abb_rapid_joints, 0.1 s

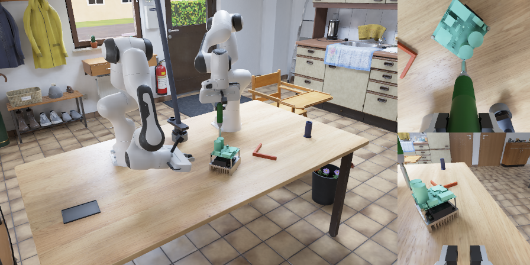R joints 12 16 -20 144 90 83 22, 498 -233 167, 17 96 -21, 98 -18 0, 13. L joints 21 -19 25 142 9 55 15, 359 40 302, 1 0 -100, -42 -91 0, 30. Camera 1548 -870 845, -76 50 -41, 56 83 -3
T_ROB_R: MoveAbsJ [12.2,15.7,-19.7,143.6,90.4,82.8,22.0], vmax, fine, tool0;
T_ROB_R: g_MoveTo 12.5;
T_ROB_L: MoveAbsJ [21.3,-18.7,24.9,141.8,9.2,55.3,14.9], vmax, fine, tool0;
T_ROB_L: g_MoveTo 30.4;

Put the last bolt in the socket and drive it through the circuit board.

T_ROB_L: MoveAbsJ [21.2,-18.7,24.9,141.6,9.1,55.5,14.9], vmax, fine, tool0;
T_ROB_L: g_MoveTo 0.4;
